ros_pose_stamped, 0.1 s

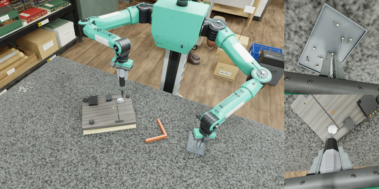R 547 -165 1003, 0 0 -100, 8 -100 0, 32. L 636 373 775, 2 1 -100, -44 90 0, 6. Base. Camera 1359 272 1751, -67 -25 -69, -40 91 6
right_pose: {position: {x: 0.5474, y: -0.1655, z: 1.0029}, orientation: {x: 0.999, y: 0.042, z: 0.001, w: 0.001}}
right_gripper: {position: 0.0323}
left_pose: {position: {x: 0.6358, y: 0.3727, z: 0.7753}, orientation: {x: -0.226, y: 0.974, z: 0.003, w: 0.013}}
left_gripper: {position: 0.0063}
base: {forward: 0.0000, left: 0.0000, turn_left: 0.000}

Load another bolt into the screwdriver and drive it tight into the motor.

right_pose: {position: {x: 0.5473, y: -0.1648, z: 1.0036}, orientation: {x: 0.999, y: 0.042, z: 0.002, w: 0.001}}
right_gripper: {position: 0.0221}
left_pose: {position: {x: 0.6358, y: 0.3727, z: 0.7751}, orientation: {x: -0.226, y: 0.974, z: 0.003, w: 0.013}}
left_gripper: {position: 0.0082}
base: {forward: 0.0000, left: 0.0001, turn_left: 0.000}
